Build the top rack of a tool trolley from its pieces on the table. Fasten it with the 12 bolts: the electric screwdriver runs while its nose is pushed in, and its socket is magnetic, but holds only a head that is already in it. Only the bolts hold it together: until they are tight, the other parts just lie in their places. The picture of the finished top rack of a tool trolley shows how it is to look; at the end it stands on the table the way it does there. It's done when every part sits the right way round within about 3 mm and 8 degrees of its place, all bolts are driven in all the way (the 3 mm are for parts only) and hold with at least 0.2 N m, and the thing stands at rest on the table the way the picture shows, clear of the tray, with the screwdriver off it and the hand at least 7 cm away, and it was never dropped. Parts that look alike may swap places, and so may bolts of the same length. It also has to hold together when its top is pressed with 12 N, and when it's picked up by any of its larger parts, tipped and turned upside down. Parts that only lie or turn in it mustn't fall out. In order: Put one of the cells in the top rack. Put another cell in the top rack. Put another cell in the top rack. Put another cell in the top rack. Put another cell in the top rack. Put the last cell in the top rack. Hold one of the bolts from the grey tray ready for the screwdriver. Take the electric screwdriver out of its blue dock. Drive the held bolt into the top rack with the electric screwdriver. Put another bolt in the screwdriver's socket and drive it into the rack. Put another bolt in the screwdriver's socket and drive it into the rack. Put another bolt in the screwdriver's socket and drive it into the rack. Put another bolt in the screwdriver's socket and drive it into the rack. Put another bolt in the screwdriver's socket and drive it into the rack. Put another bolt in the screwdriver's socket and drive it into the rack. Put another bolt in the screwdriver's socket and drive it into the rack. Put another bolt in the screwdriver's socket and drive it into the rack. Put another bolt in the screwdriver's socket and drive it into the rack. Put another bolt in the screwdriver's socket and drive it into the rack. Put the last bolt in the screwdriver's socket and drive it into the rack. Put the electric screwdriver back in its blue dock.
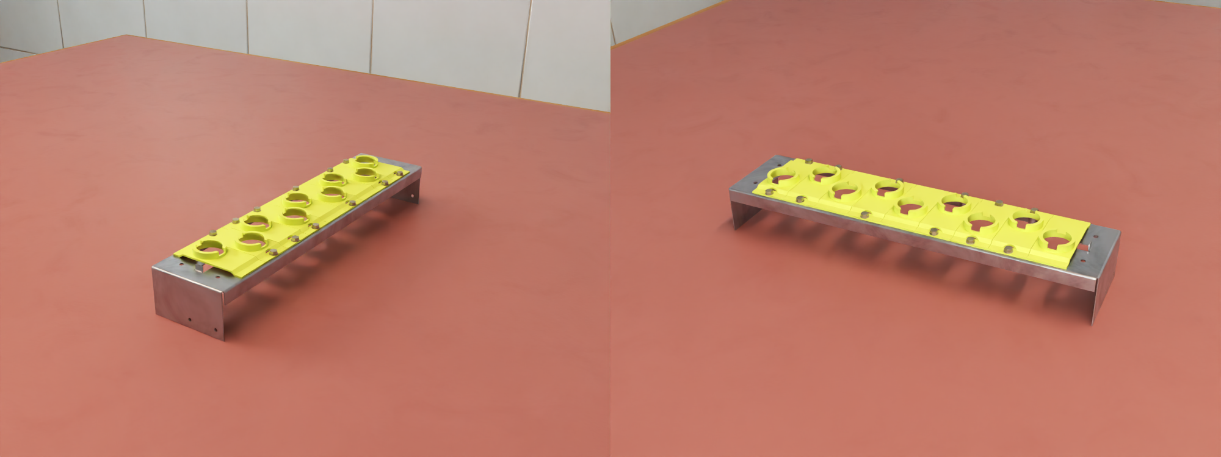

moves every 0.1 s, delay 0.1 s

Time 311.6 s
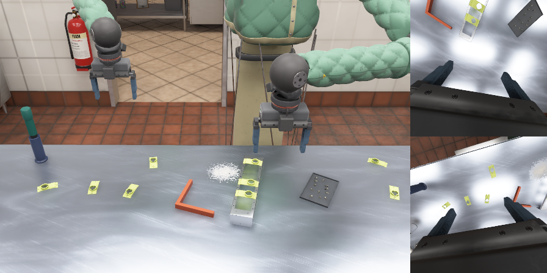C535 R424652516501600500600499500110e375562628 L545651442500600501600500499110e655603505

B500475500
B500482500
B500490500
hold
hold
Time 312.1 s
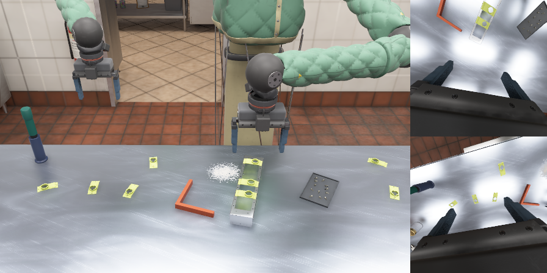C535 R412653516501600500600499499110e363562628 L533651442501600501600499499110e644603505

hold
hold
hold
hold
hold
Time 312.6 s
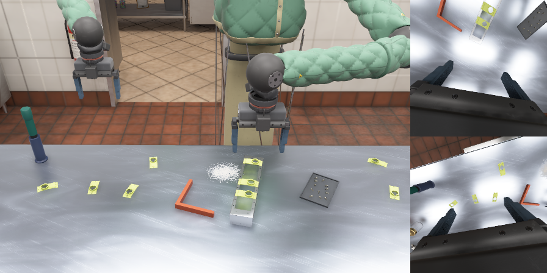C535 R412652516501600500600499499110e363561628 L533651442500600501600500499110e643603505

hold
hold
hold
R501498502
hold
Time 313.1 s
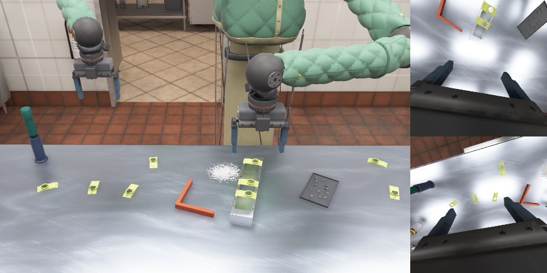C535 R413652516501600500600499500110e363562628 L533651442500600501600500499110e644603505

hold
hold
hold
hold
R500499501500501500500
R498500501500503500500
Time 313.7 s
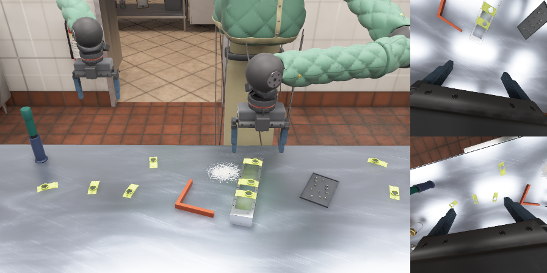C535 R412652516501600500600499499110e363562628 L533651442500600501600500499110e644603505

R495502500500506500500
R493504498500509499500
R491507497500512499500
R488510496500515499500
R486511495500518499500
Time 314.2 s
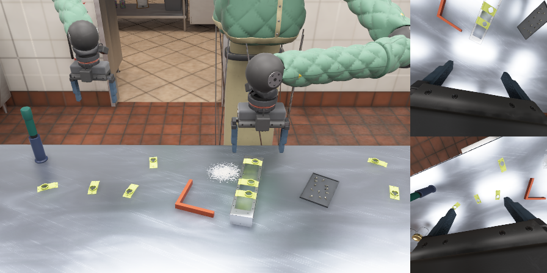C535 R409656514502600500599498484110e363564628 L533651442500600501600500499110e644603505

R484513494500521499500
R482515493500522499500
R481517492501524499500e501531494
R480518492501526499500 Le491501499
R479519490500528499500e502529490
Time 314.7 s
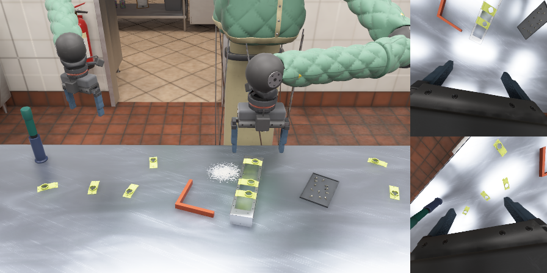C535 R399664510505600501585496447110e363571627 L533650442500600501600500499110e644602505

R479524492501529499500
R477518489501530499500e502523487
R479524491502530499500
R476522488501533500500e503523483
R476521488502533500500
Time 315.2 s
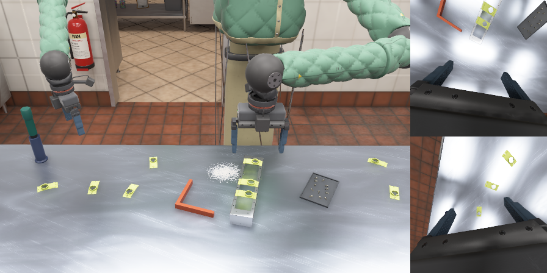C535 R388676505507600500547497412110e364579623 L533651442500600501600500499110e644603505

R478521490502531501500e504520481
R478522491502531501500
R478519489501530501500e505516479
R480519490501528501500
R480514490501527502500e505513478
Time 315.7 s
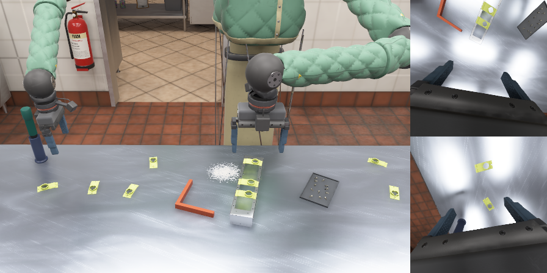C535 R376688499507600500494500400110e365585616 L533651442500600501600500499110e644603505

R481515491501526502500
R481510490501523503500e505511478
R483510493501521503500
R484507492500520503500e505508479
R486506494500518502500
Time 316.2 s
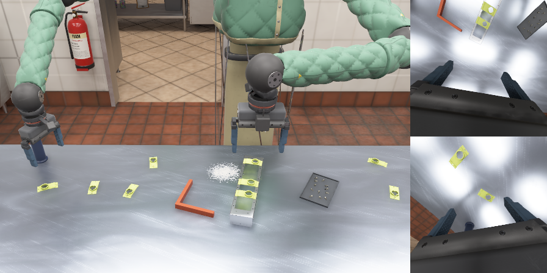C535 R367695494503600500456501410110e367587611 L533651442501600501600500499110e644603505

R487503494500515502500
R489503496500513502500e505507482
R491502496500510502500
R494500497499508501500
R497500499500505501500
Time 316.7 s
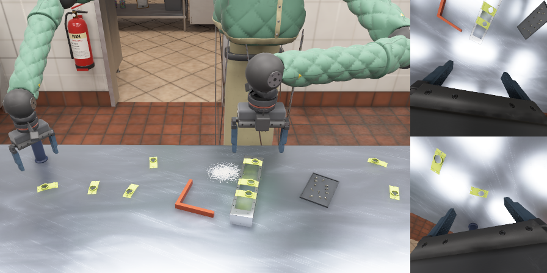C535 R360698491500600500434500425110e367587606 L533651442500600501600500499110e644603505

R498498501
hold
hold
R501498501
hold
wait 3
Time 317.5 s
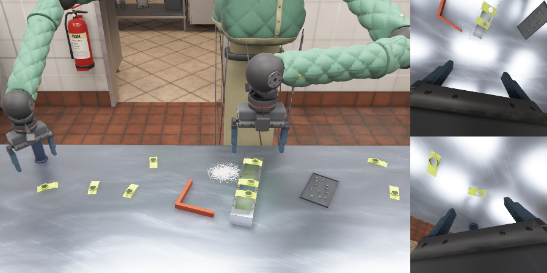C535 R359698490499600500431500428110e368588605 L533651442500600501600500499110e644603505

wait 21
R501498501499501500494
R501500501 L505500503500501500500
R500504501500500500473 L510503504500503500495
R501512502 L521508507500506500500
R501521502500500500471 L530512510500509500493
R502530502 L539516513500512500500e529507510
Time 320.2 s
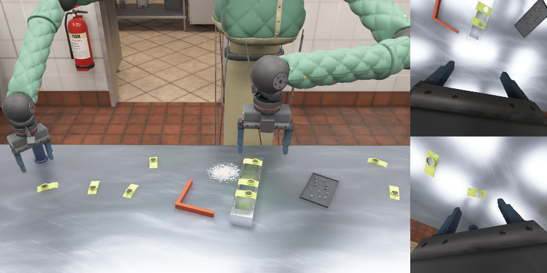C535 R359704490500600500431500428062e368590604 L540654444501600501600499492100e651605507

R502535501499500501478 L542518514500514500495
R502534501 L545520515500514500500
R501528502 L545521516500514500495
R501517501 L545519516500514500500
R500509501 L545518516501515500495e533504516
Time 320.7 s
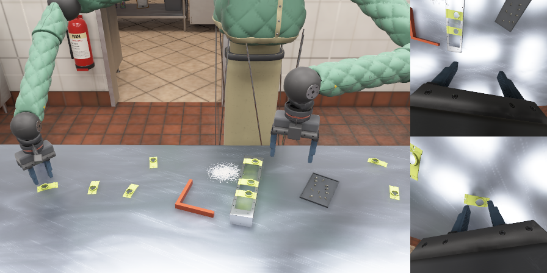C535 R359720491499600499430499428040e371597599 L562665451501600500594499467090e672609516

R501503500 L548519516501515500500
R501499501500501500503 L548518515500515500494
R501498501 L548519515500515500500
R501498501500500500497 L548519515500515500495e531501520
L547519515500515500500
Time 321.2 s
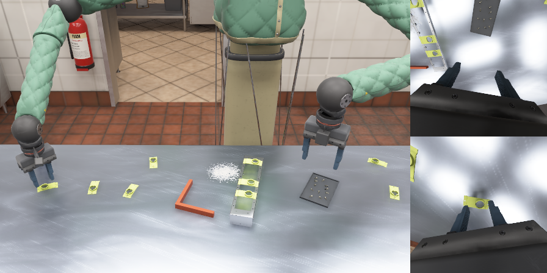C535 R359721491499600499430499428043e371598599 L586675459501600500582499443074e693610527

L546517515500514500495
L546518516501514500500
L548520517501515500495
L548521516500515500500e527498524
L546520515500514500495
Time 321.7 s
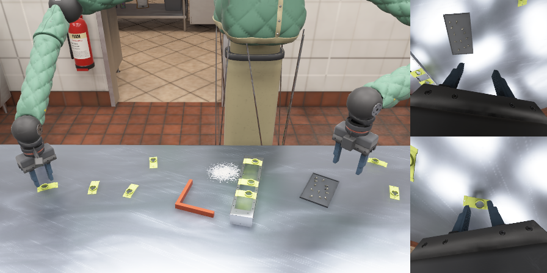C535 R359721491499600499430499428038e372598598 L610685466501600500564499424064e710609541

L547520515500515500500
L545521515500515500495
L545521514500515500500
L545522515500514500495e518497521
L545523515500514500500
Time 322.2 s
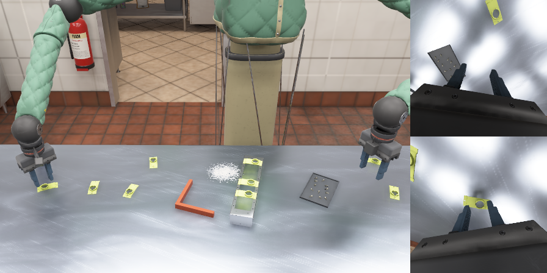C535 R359721491499600499430499428038e372598598 L631695473501600500544499410049e721608553

L544523515500514500495
L543525514500515500500
L540526514500515500496
L537528513500514500500
L533527511500512501500
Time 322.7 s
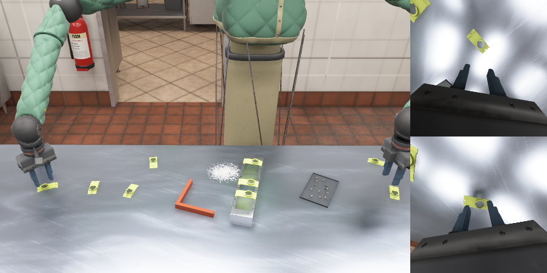C535 R359721491499600499430499428038e372599598 L654710480501600500517499401040e732606567

L524524508500509501500e501503504
L518521506500506500500
L510513503
L506508503499502500503
L503503502
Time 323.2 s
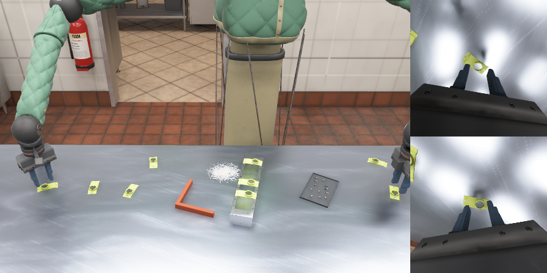C535 R359721490499600499430499428038e372599598 L662720482501600500508500400040e733607570

L501501502500500500497
L500499501
L500499501500500500500
hold
L501499501
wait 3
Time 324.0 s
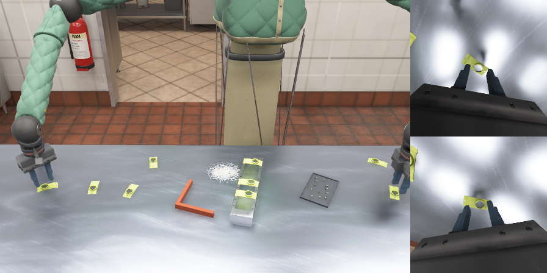C535 R359721491499600499430499428038e372599598 L662720483501600499507499400038e733607571

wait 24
R501499501
R500501501
R500504500
R499507500
R500509500499501500500
R500509500
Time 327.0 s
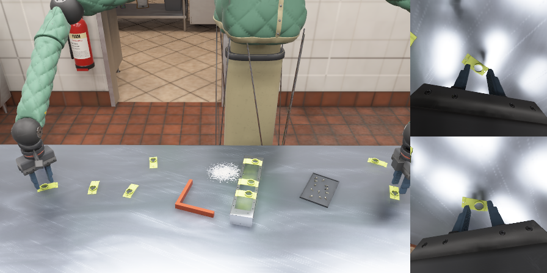C535 R358725490499600499430499429038e373601597 L662720483501600499507499400038e733607570

R501506501
R501502501
R500500501
hold
hold
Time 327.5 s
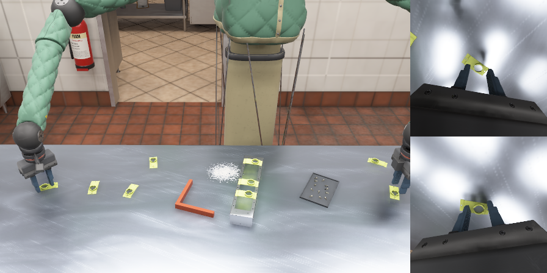C535 R358727490499600499430499429038e373602596 L662720483501600499507499400038e733607571

R501498501500500500481
hold
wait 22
R501497501
R502494501
R506489501
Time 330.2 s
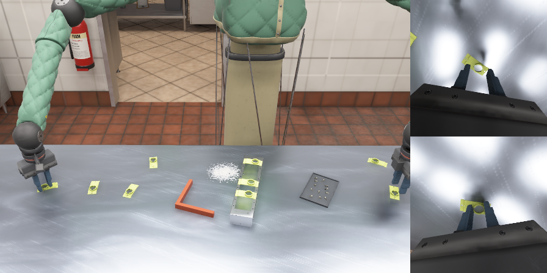C535 R359727490500600499430499429025e373602596 L662720483501600499507499400038e733607570

R512483501500501501500
R523478500500502500500
R533474500500503500500e497489500
R542474501500504500500
R548477501500505500500
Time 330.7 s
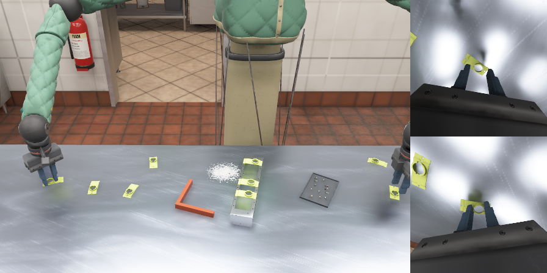C535 R369718490499600498427498431025e370595600 L662720483501600499507499400038e733607571

R553480501500506499500
R554483501501506499500
R555485501500505500500
R554486501500505500500
R553487502500505500500
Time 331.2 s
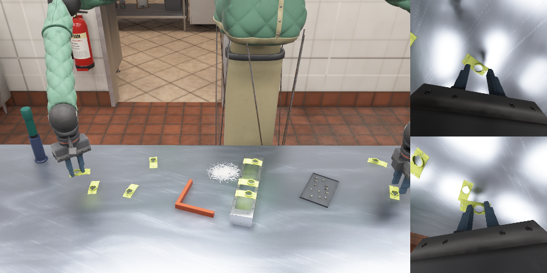C535 R396709490499600499421498439025e370594600 L662720483501600499507499400038e733607570

R553487503501505499500
R553490503500505500500e507506483
R555491503500506500500
R554492502500505500500
R553493502500505500500
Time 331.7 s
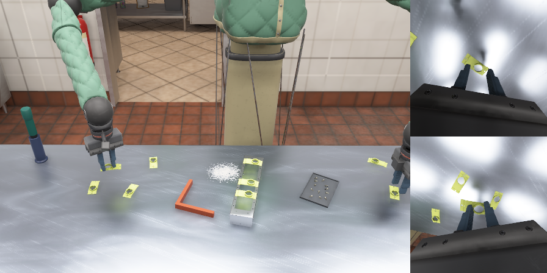C535 R423704491499600499415498447025e373596594 L662720483501600499507499400038e733607570

R555494502500505500500
R553495502500505500500
R554495502500505499500e514515473
R551494501500506499500
R553495501500506500500
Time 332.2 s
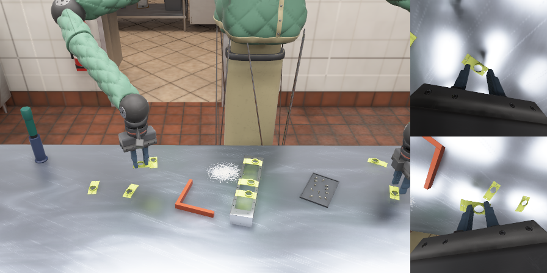C535 R450702491499600499411498454025e378603584 L662720483501600499507499400038e733607571

R554495502500505500500
R554497502500505500500
R554497502500505500500
R554500501500505500500e526519466
R555502502500505500500
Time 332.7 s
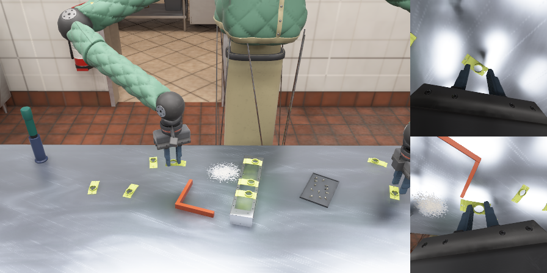C535 R478701492499600499407498463025e388612570 L662720483500600499507499400038e733607571

R554502501500505500500
R554501503500505500500
R553502502500505499500
R551505501500506499500
R550507500500506500500e537521471
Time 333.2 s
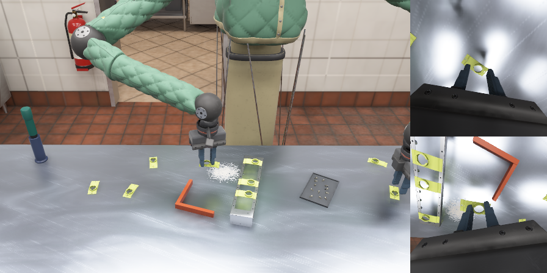C535 R506703492499600500404499472025e403623556 L662721483500600499507499400038e733607571

R551509501499505500500
R548510502499504500500
R540513503500504500500
R530513503500503500500
R520512502500503500500
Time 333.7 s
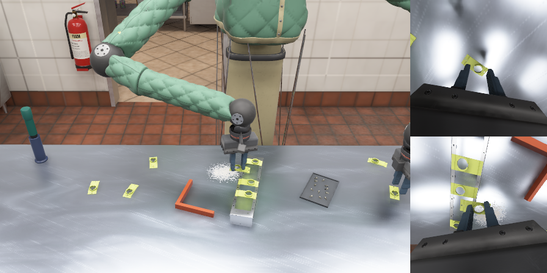C535 R530709492498600500402498481025e419633546 L663721483500600499507499400038e733607571

R511508501
R506505501
R502502501
hold
hold
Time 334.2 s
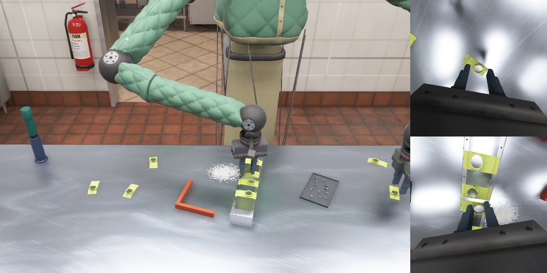C535 R535713492498600500402498482025e422635545 L662721483500600499507499400038e733607571

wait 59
R500502502 L499500501
R500505502 L498503501
R500507502 L498507501
R500507501 L498510500
R500506501 L499510500
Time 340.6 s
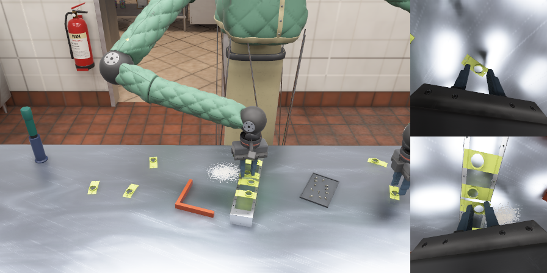C535 R535715492498600500402498482025e423636545 L662722483500600499507499400038e733608570

R499503501 L499507501
R499501500 L499503501
L499501501
R499500499499501501500 L499500501
hold
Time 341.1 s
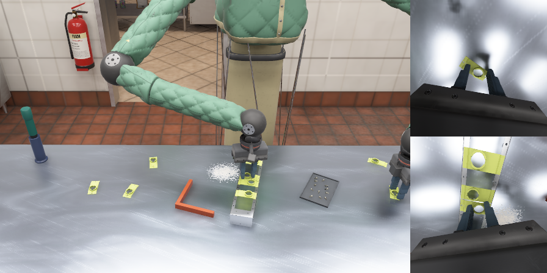C535 R535717492498600500402498482025e423637546 L662726483500600499507499400038e732610569

hold
R498500500 L499499501500500500481
hold
hold
hold
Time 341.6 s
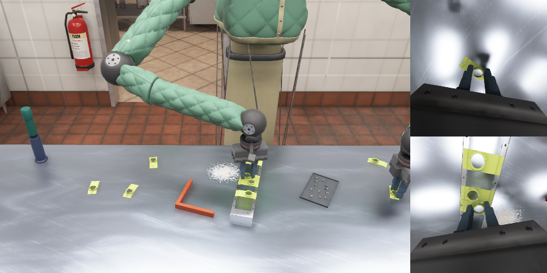C535 R535717492498600499401498483025e423637546 L662726483500600499507499400026e731610569

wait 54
R499500501500500500515
R499500501500500500508
hold
hold
hold
R498498501 L499497501
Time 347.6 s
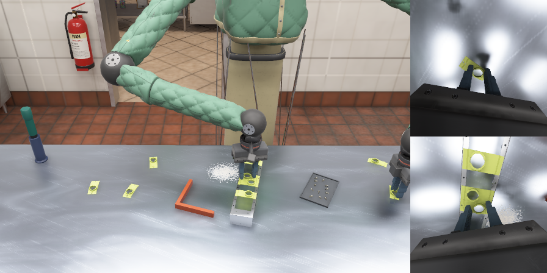C535 R535717492498600499401498483033e423637546 L662726483500600499507499400025e731610569

R497496501 L497494502500499500500
R494491503500498500500 L492487502500497500500
R488486506500496500500 L485481503500494500500
R478482510500493500500e483484503 L475476504500490500500
R469482513500490500504 L465475506500486500500e492501486
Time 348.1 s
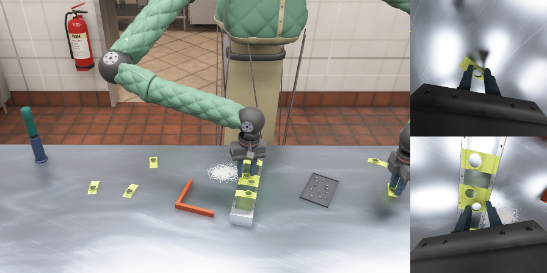C535 R532713493498600499402498480033e418633547 L658722483500600499513499401025e732609569

R461485517500486500500 L456476507500483500500
R456490519500484500497 L452480508500480500500
R455493520501484500500 L450483509500479500500
R455495520501483500500 L447485510500479500500
R456498519500483500500 L447487510501480500500e476514476
